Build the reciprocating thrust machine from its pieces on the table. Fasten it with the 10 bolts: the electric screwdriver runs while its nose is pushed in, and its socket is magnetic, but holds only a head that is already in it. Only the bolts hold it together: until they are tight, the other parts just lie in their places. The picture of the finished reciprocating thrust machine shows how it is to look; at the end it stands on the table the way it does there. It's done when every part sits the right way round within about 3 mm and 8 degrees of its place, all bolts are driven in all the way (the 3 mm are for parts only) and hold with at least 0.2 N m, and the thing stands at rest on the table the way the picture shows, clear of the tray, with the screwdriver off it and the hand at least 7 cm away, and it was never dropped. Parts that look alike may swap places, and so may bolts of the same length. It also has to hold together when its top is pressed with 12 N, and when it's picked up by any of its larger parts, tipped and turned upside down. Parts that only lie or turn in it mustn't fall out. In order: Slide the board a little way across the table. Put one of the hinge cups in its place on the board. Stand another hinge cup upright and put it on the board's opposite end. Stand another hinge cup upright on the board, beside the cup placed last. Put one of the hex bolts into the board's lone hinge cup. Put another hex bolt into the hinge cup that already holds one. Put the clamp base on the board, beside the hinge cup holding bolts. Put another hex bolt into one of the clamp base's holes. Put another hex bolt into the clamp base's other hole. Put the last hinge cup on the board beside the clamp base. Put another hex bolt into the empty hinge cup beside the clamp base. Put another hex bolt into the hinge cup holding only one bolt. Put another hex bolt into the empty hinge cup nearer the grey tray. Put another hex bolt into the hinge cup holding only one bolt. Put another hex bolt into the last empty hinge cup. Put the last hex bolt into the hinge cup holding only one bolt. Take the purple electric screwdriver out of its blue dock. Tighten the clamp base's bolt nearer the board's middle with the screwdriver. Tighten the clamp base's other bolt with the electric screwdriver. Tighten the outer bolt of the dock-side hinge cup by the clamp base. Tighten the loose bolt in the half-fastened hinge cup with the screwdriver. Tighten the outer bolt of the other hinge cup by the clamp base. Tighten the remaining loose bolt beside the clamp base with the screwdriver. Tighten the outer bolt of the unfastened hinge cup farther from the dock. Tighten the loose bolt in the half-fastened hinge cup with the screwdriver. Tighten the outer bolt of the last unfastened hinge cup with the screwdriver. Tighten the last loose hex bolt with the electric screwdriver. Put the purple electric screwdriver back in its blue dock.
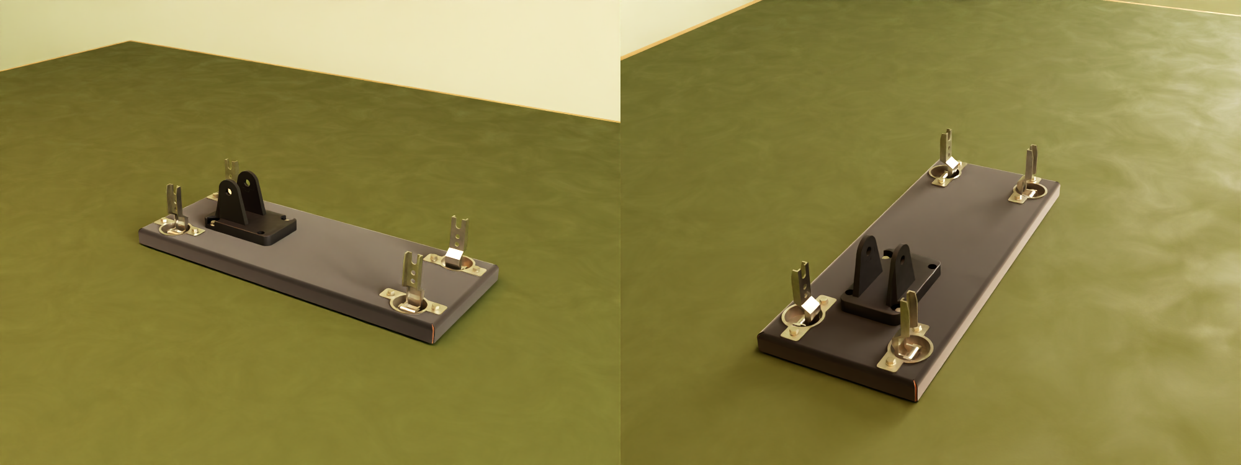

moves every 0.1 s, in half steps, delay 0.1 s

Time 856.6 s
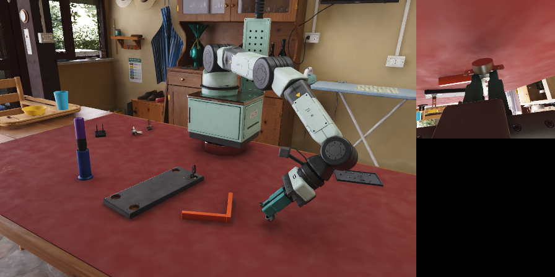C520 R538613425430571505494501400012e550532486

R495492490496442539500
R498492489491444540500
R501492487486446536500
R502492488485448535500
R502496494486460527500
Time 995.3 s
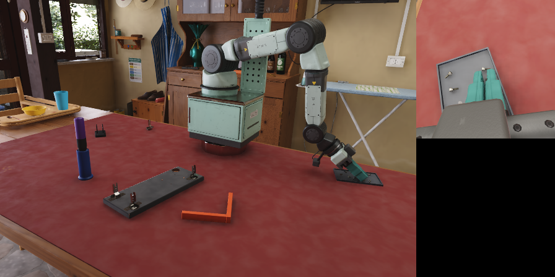C520 R639620490572562468459500409006e578504510

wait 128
R497492501
R490474505
R477458504
R462448498495498502500
R438456489488494508500
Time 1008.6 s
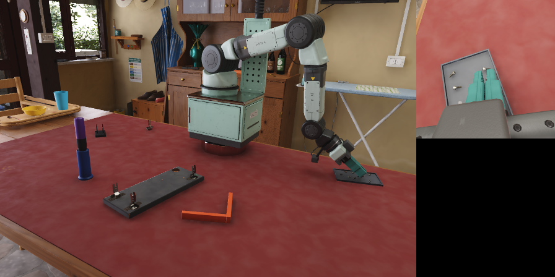C520 R636615490572562467459500409006e577499510

R414474478480492514500
R403490469474492518500
R395494466472492522500
R394494468473490526500
R392492469475490527500
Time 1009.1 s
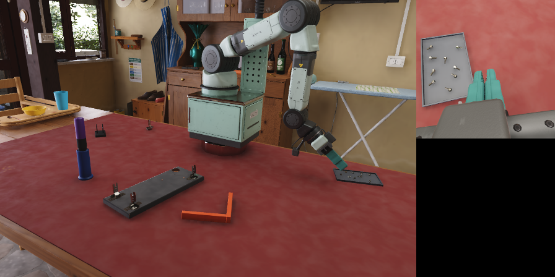C520 R614608485566564461467478408006e571489510

R396494475479492528500
R394494481480492531500
R392496485482490531500e497486507
R387496487485488535500
R388496491488488538500
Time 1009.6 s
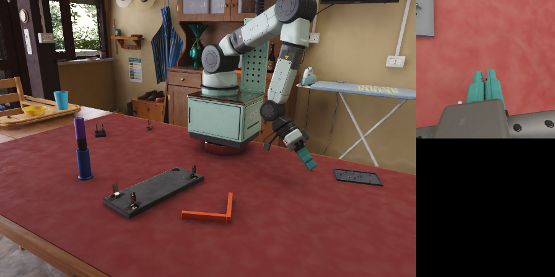C520 R585606478551571452485453413006e568484511

R388496496491488540500
R389496500496486539500
R386496501498484540500
R387496504502482539500e487488499
R390496507507482539500
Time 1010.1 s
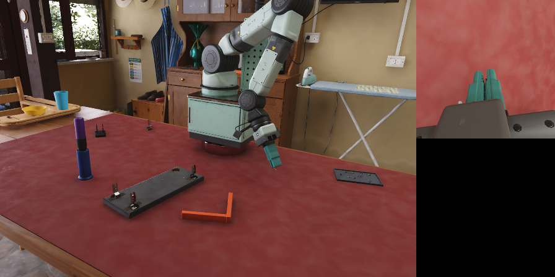C520 R555605478530583452515447417006e565480511

R386494512513482539500
R387492515516482536500
R390492518518480532500
R393494523520480527500e456486481
R391492527525480524500
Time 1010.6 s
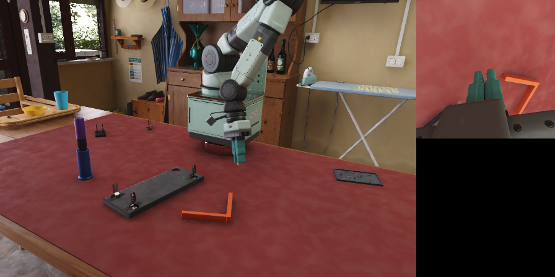C520 R525603481509594466544466417006e556476509

R394492530528478521500
R404496532530478516500e425484478
R416506530532480510500
R438522521526484506500
R463542512
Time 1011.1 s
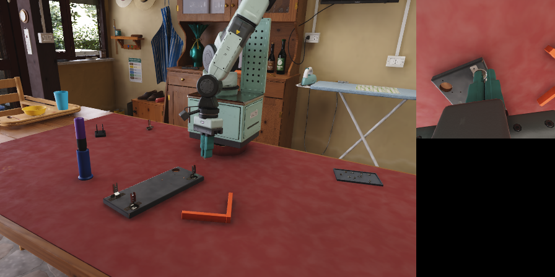C520 R497603490497600494565498424006e536474501

R483548506504498501500
R495542502
R500528500
R500518500
R500510500
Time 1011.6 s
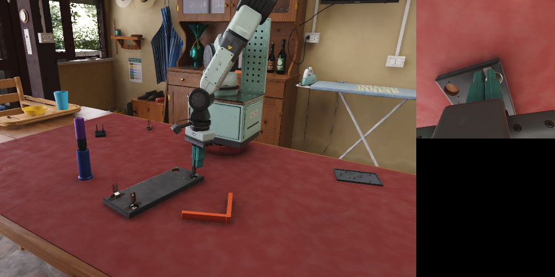C520 R493612491496600497567501425006e535482494

R502506501
hold
hold
R500500500
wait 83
R501504498
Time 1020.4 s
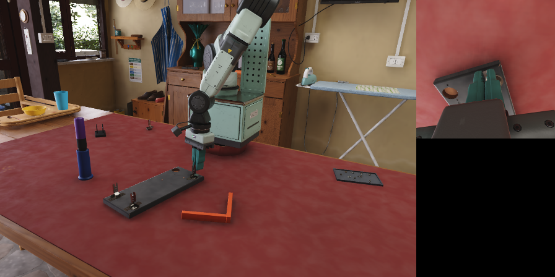C520 R493614491496600497567501425006e535484493

R503508497
R504510500e508514495
R503510499
R500510500
R500508500
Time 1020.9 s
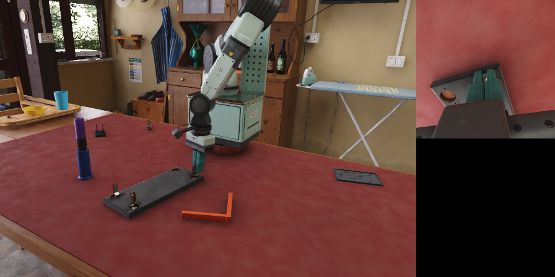C520 R494616490496600497567501425006e537486492

R500506500
R500504500
R500504500497500501500
R500502500494500504500
R500502500493500508500
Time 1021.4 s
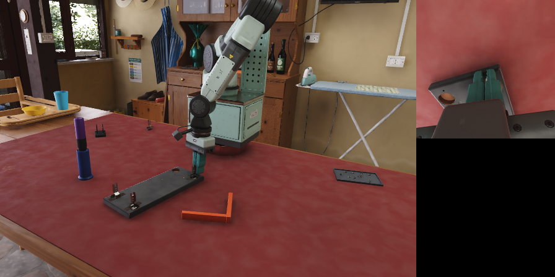C520 R494618490495600496567500425006e537488492

R500502500489500511500
R500502500488500515500
R500502500487500517500
R500502500489500513500
R500504500493500508500
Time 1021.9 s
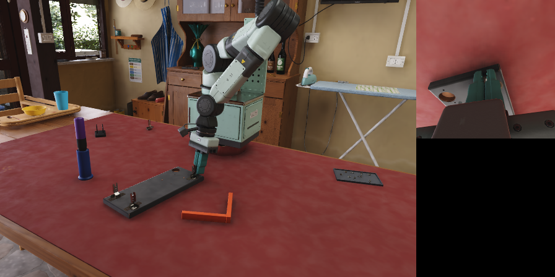C520 R494618490483598486567501425006e551494494

R500504500496500505500
R500504500
R500504500
R500506500
hold
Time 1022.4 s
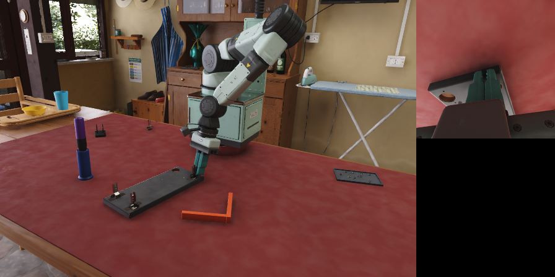C520 R494619491481597483567501425006e557499495

hold
R500500500
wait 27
R500500500500500500514
R500500500500500500504
hold
hold
hold
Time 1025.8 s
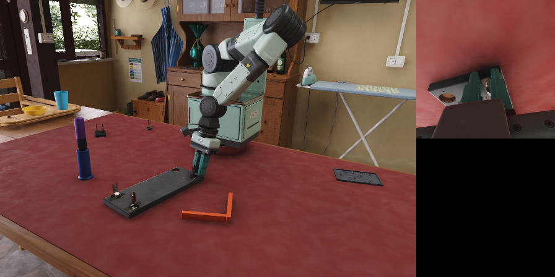C520 R494619491481597483567501425010e557499495

hold
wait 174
R500494500
R500478500
R502460501
R506444500
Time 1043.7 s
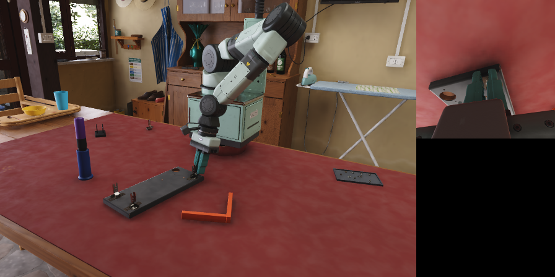C520 R494617491481597483567500425010e556496496

R519442501498500495500
R549460500496498477500
R579480500495496462500
R603492501497494452500e451460505
R614500503502494449505
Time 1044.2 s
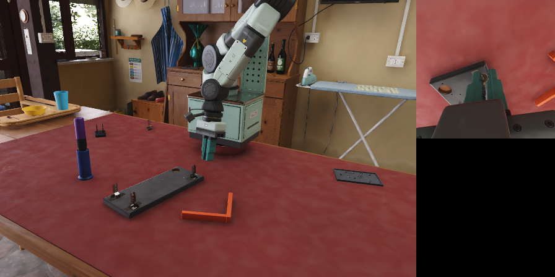C520 R504606491495598481567489426010e548478502

R618502504508496450500
R618500504514496452500e465492491
R617498506519494456500
R615498507523492462497
R612498509526492465500e500514489
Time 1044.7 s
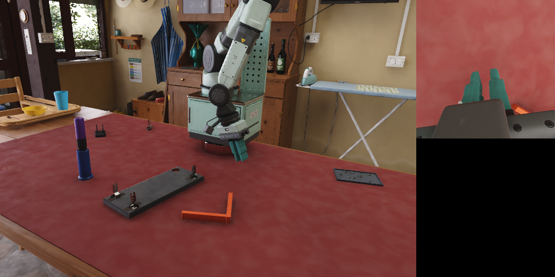C520 R534605492537592490560468427015e540474501

R614498509529492468500
R612498510532492473500
R607498511531492480500
R607498511530492484500e540530496
R607500511528492487500
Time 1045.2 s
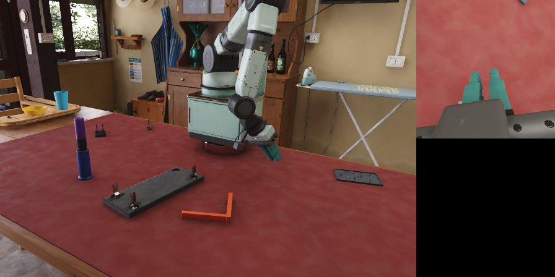C520 R566605494560578518558474423012e545480499

R609498512528492489500
R606498508526492493500
R604498508523492496500
R602498507522494498500
R602498507520494499500e553534514
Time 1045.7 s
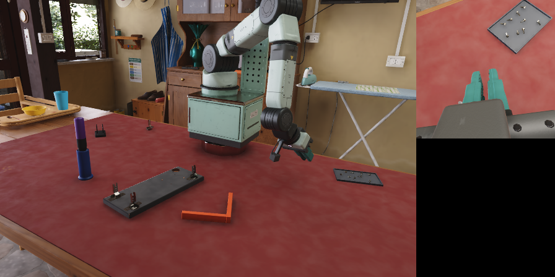C520 R592604497563568539562487422012e555487500

R600500506517494500500
R588504506514494503500
R573510506509496504500
R554518505506498502500
R536524505
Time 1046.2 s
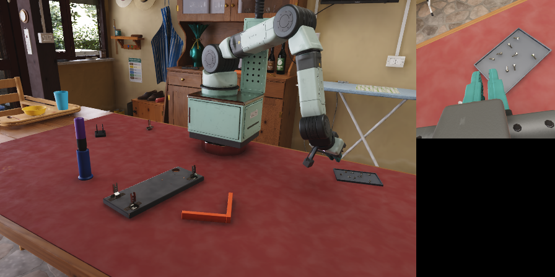C520 R616605498559562552566499425012e567496503

R521526506
R510524506
R504516501
R502510501
R502506501
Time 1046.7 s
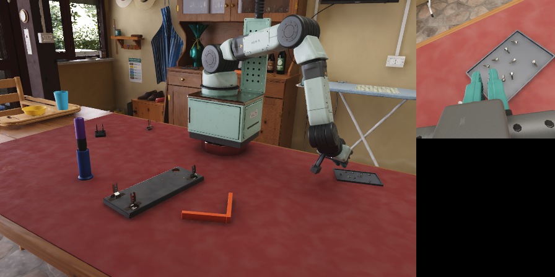C520 R622611500559562552566500425012e570503503

hold
R500502500
hold
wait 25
R502504501
R505516504
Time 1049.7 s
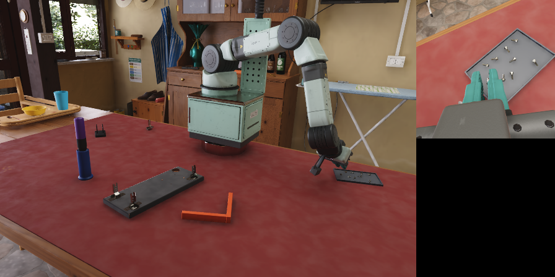C520 R622612500559562552566500425012e570504503

R507530509
R507532509
R506526507
R505516504
R503512503
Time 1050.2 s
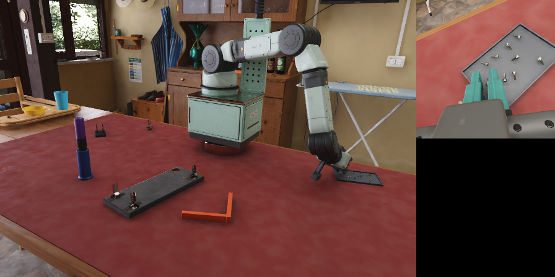C520 R624618501559562552566500425012e572509502

R502508501
hold
hold
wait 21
R500500500500500500488
hold
